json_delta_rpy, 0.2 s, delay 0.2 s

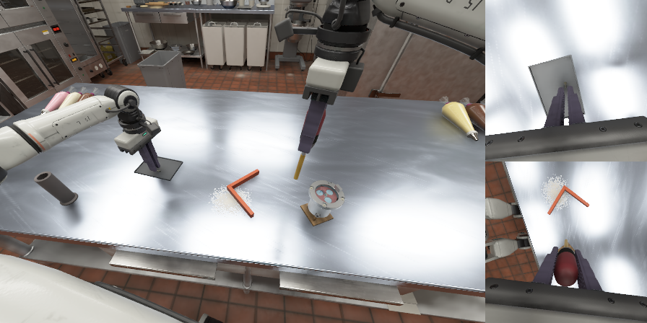R 491 -11 259, 0 0 -100, 98 -17 0, 36. L 486 470 26, 0 2 -100, -100 6 0, 8. Base. Head 18 45. Camera 148 25 511, 67 22 -71, 31 -95 0

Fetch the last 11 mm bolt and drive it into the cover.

{"right": {"grip": 0.20}, "left": {"position": {"x": -1.0, "y": -1.2, "z": -3.8}, "rotation": {"roll": 0.0, "pitch": 0.0, "yaw": -0.2}, "grip": 0.07}}
